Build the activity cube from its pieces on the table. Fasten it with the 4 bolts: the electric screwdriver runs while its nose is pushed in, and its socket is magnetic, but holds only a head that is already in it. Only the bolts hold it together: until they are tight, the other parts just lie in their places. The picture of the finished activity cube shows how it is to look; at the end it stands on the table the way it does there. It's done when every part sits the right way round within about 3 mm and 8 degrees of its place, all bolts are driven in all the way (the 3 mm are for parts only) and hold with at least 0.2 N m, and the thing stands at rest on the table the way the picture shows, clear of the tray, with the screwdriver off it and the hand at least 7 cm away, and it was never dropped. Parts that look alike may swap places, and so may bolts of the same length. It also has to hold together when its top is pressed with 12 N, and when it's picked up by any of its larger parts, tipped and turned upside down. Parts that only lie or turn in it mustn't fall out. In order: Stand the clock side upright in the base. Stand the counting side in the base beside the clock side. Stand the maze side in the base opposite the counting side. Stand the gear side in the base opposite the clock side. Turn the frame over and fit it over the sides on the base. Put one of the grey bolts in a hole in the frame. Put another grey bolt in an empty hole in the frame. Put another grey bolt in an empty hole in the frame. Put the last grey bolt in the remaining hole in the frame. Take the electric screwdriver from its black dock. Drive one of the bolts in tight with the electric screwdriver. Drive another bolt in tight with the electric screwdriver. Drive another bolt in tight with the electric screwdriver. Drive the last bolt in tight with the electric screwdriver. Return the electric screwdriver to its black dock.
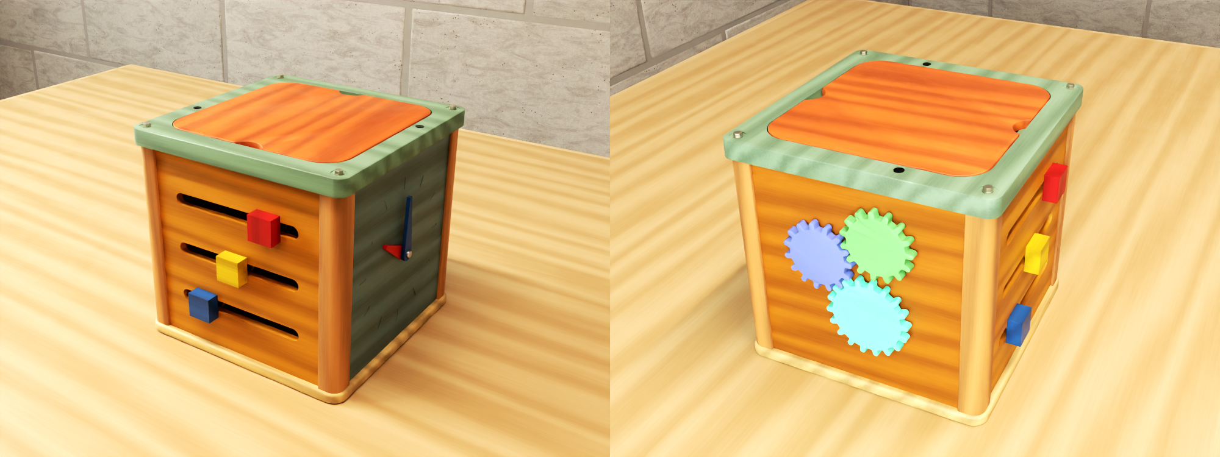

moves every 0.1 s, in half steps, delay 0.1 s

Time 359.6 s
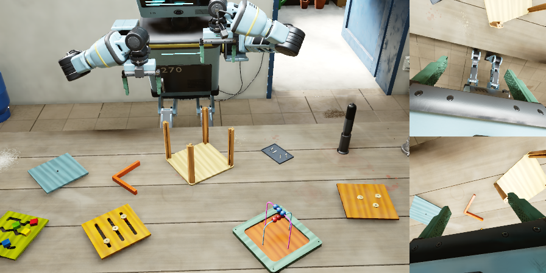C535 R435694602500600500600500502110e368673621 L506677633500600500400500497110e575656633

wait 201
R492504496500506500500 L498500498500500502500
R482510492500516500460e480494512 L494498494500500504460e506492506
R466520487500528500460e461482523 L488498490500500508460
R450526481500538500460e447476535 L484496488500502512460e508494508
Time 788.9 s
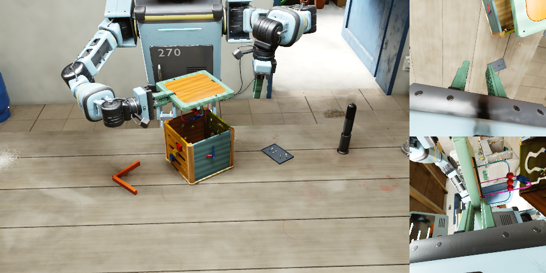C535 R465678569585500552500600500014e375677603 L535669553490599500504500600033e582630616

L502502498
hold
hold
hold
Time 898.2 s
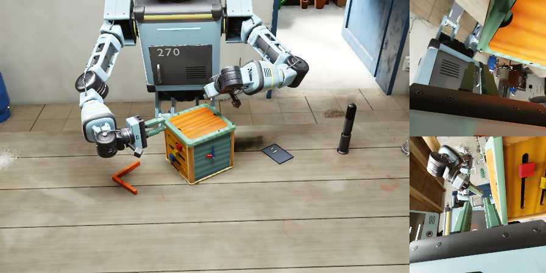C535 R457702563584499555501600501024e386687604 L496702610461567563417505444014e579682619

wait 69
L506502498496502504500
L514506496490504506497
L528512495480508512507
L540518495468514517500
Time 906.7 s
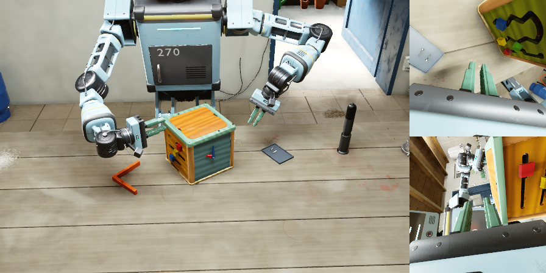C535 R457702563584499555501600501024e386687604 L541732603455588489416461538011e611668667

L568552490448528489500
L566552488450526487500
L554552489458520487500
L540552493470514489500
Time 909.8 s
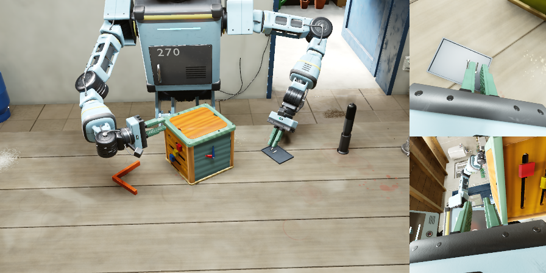C535 R457702563584499555501600501024e386687604 L561757600459581458429500570011e613663675

L502508502
L502508500
L502510500
L500508500
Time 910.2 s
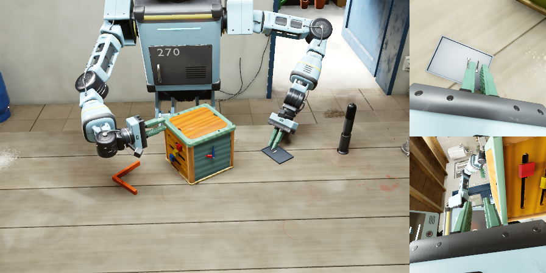C535 R457702563584499555501600501024e386687604 L561759601459581459430500571011e613664675

L500508500
L500508500
L500506500
L500506500
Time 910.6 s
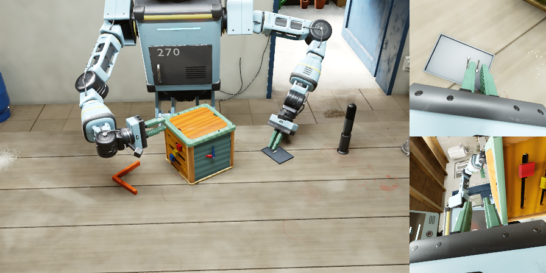C535 R457702563584499555501600501024e386687604 L561760601458581459430500572011e613666675

L502506500
L500500500
hold
hold
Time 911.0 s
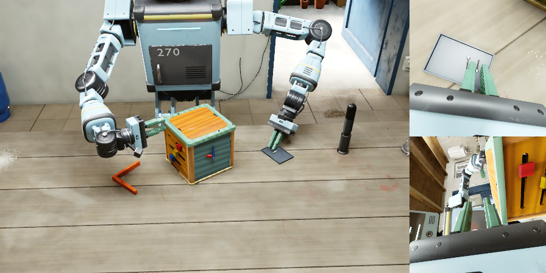C535 R457702563584499555501600501024e386687604 L561760601458581459430500571011e613666675

hold
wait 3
L500500500500500500489
hold
L502500500
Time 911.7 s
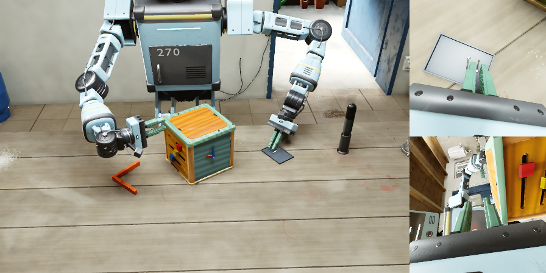C535 R457702563584499555501600501024e386687604 L561760601458581459430500571006e613666675

hold
hold
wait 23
L500496500
L500488500
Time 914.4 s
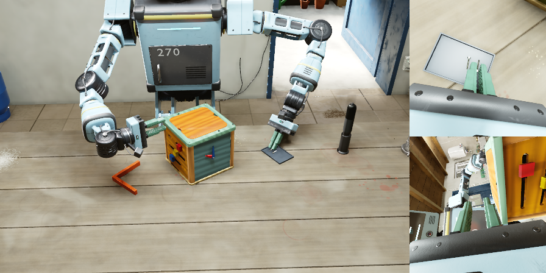C535 R457702563584499555501600501024e386687604 L561760601458581459430500571006e613666675

L498474500500500502500
L494460500
L484446498506496504500
L472434495512490508500
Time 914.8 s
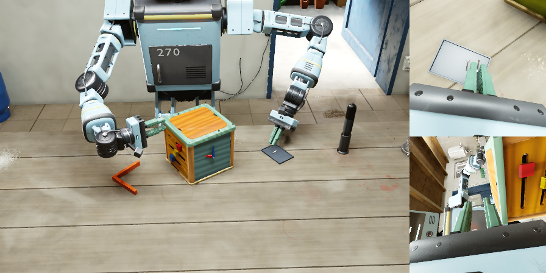C535 R458702563584499555501600501024e386687604 L561754601458581459430499571006e613662675

L458428491520484512500
L444426491526480517500
L436426490528478519500
L432428492530478519500
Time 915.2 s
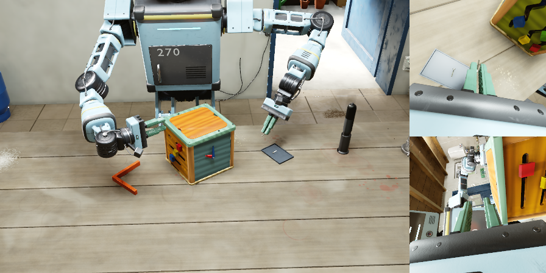C535 R457702563584499555501600501024e386687604 L551738599454582466422481559006e614658675

L430432490532476519500
L428436488534474517500
L426436488536474517500
L426436490536472515500
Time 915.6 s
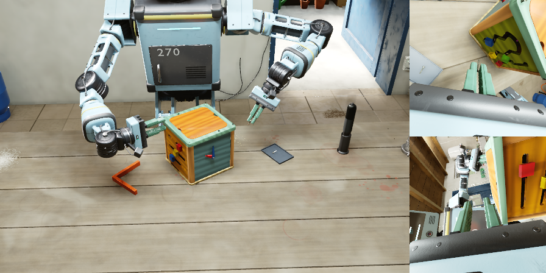C535 R458702563584499555501600501024e386687604 L535723597449583477417459536006e612665669

L424438490538472515500
L422442488542472513500e464544417
L420444486544470511500
L416448486546468511500
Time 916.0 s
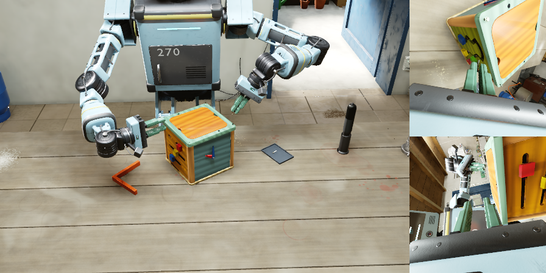C535 R458702563584499555501600501024e386687604 L518709594444582490417444503006e606676654

L412458486548468509500
L410464486548468507500
L406472488550468505500
L404480488550466503500
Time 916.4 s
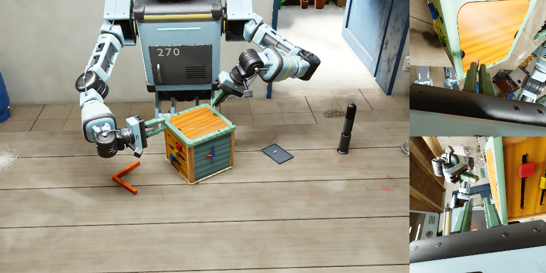C535 R458702563584499555501600501024e386687604 L499700591439579506425445463006e593682634

L406488488552468501500
L408494490552468499500
L410502490552470497500
L410506488552470495500
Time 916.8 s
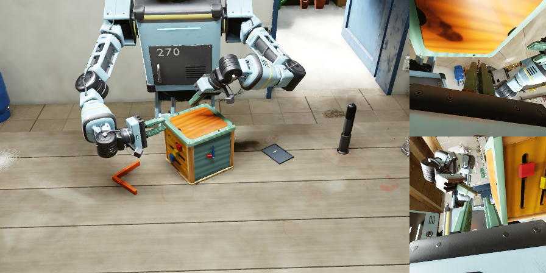C535 R458702563584499555501600501024e386687604 L478698589436574521438467429006e576685618

L418514490546474493500
L432520490538480493500
L454524493528484495500
L472528495516490496500
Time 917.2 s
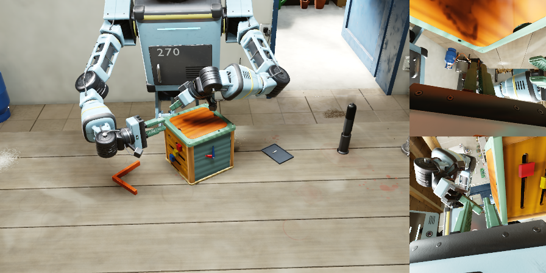C535 R457702563584499555501600501024e386687604 L463701587435568533450494414006e559687610

L486524498508496500500
L496518498e500502500
L500510500500498500500
hold
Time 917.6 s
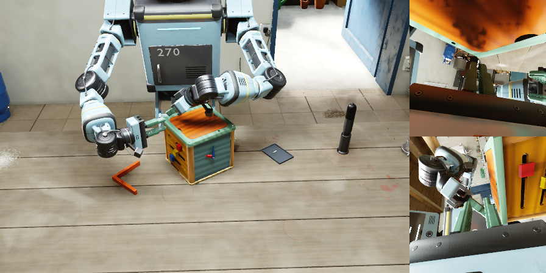C535 R458702563584499555501600501024e386687604 L459706586434566536454502411006e556689610

L502500500
hold
hold
hold
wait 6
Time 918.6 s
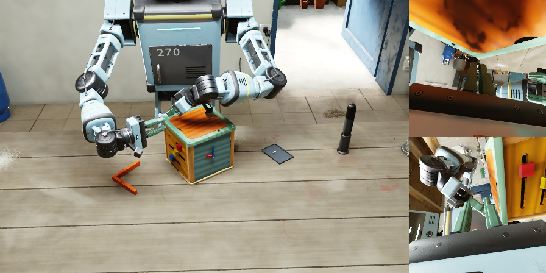C535 R457702563584499555501600501024e386687604 L459706586434566535455502411006e557689610

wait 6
L498500500
L494502502
L490504506
L484506508
L482508508
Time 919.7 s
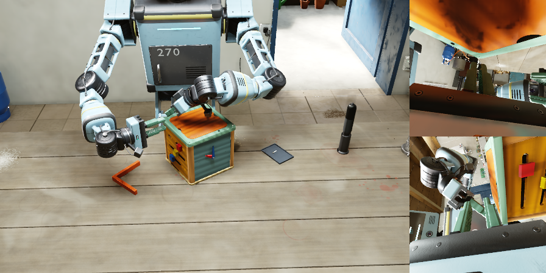C535 R457702563584499555501600501024e386687604 L458707587434566535455502411006e556689610

L484510508502500500500
L490510506
L496508502
L498504500
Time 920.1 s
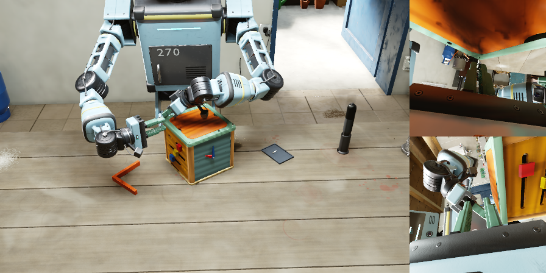C535 R457702563584499555501600501024e386687604 L455709588434566536454503411006e554691610

L500502500
hold
hold
L500500500
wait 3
L500502500
hold
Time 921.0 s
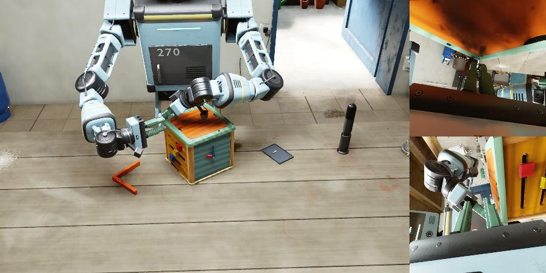C535 R457702563584499555501600501024e386687604 L455709588434566536455503411006e553691610

L500502500
L500502500
L500502502
hold
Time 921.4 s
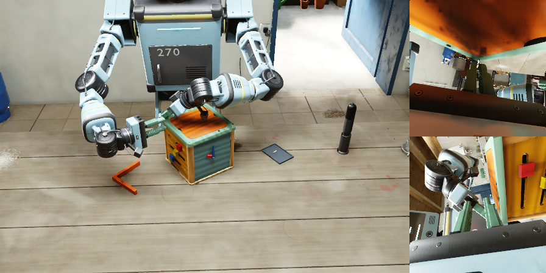C535 R457702563584499555501600501024e386687604 L455710588434566536454503411006e553691610

L500502500
hold
L498502498
L498504498
L500504498
L500502496
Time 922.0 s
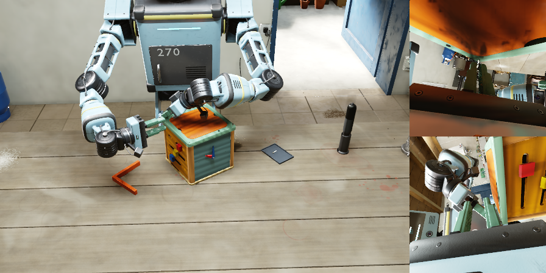C535 R458702563584499555501600501024e386687604 L454710588434566536454503411006e553691610

L502502496
L502504498
L502504502
L502502504
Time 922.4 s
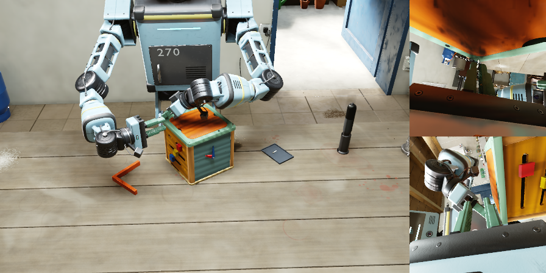C535 R457702563584499555501600501024e386687604 L455710588434566536454503411006e553691610

hold
L500502502
hold
L498500500
hold
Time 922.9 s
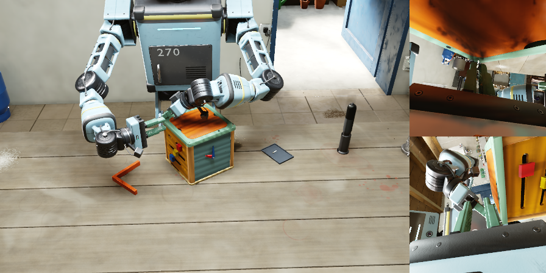C535 R458702563584499555501600501024e386687604 L455710588434566536455503411006e554691610

hold
L500500500
hold
Le474540517
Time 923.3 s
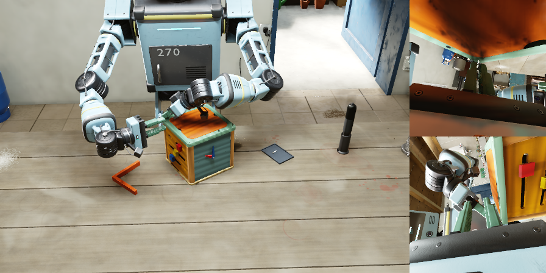C535 R458702563584499555501600501024e386687604 L455710588434566536454503411006e553691610

hold
hold
L500502500
L500504500
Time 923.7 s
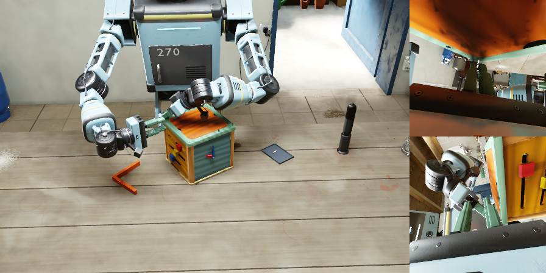C535 R457702563584499555501600501024e386687604 L455710588434566536455503411006e550696612

L500506500
L500508500
L500510500
L500510500
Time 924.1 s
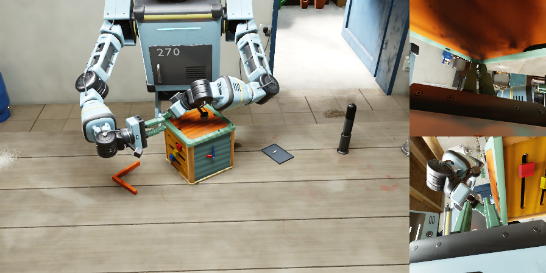C535 R457702563584499555501600501024e386687604 L455712588434566536454503411006e550697613

L500500500
hold
hold
hold
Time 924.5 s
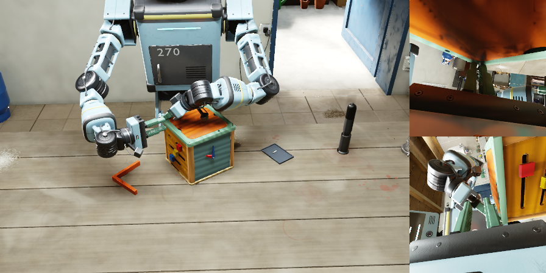C535 R458702563584499555501600501024e386687604 L455712588434566536455503411006e550697613

hold
hold
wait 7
L500500500500500500514
L500500500500500500508
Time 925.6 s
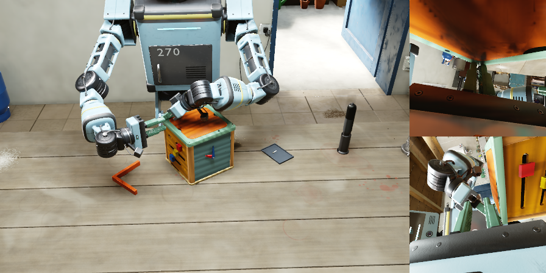C535 R457702563584499555501600501024e386687604 L455712588434566536455503411006e550697613

hold
hold
hold
hold
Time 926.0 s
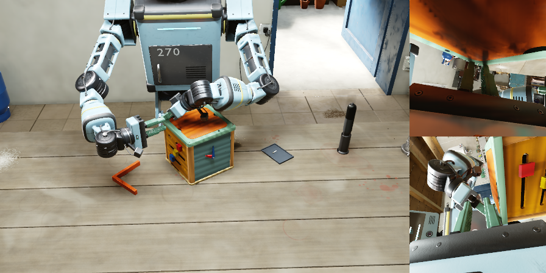C535 R457702563584499555501600501024e386687604 L455712588434566536454503411014e550697613

L500498500
L502494498
L504486498
L508478496
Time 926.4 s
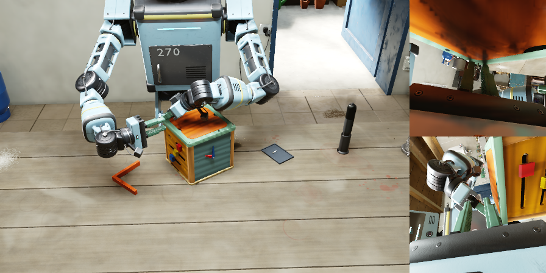C535 R457702563584499555501600501024e386687604 L455711588434566536455503411014e550697613

L508470494
L508468494
L508472494
L506480496
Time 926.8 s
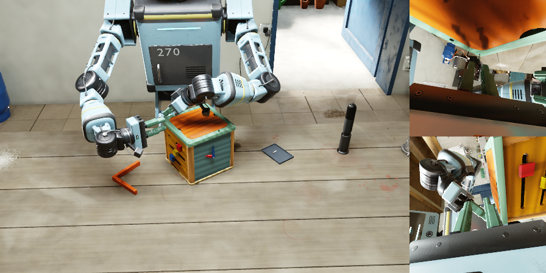C535 R457702563584499555501600501024e386687604 L457705587434566536455503411014e551694611

L504488498
hold
L502498500
hold
